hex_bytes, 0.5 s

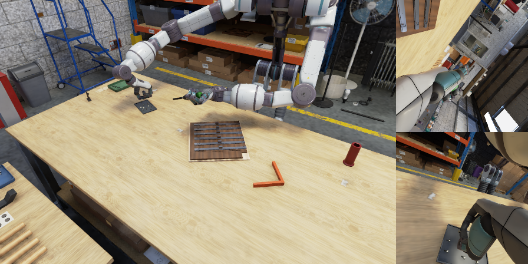R -365 804 1436, -6 100 7, 92 3 40, 0, tips 24 49 133, 28 65 135, 9 55 84. L -51 550 1112, -51 -83 -23, 41 -47 78, 0, tips 85 -117 98, 32 -63 101, 7 -58 96. Base. Camera 844, -2 60 80, 100 3 0

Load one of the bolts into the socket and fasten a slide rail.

7668377A688C898B50FFF800800800800800800800800800800800800800800800FFF800800800800800800800800800800800800
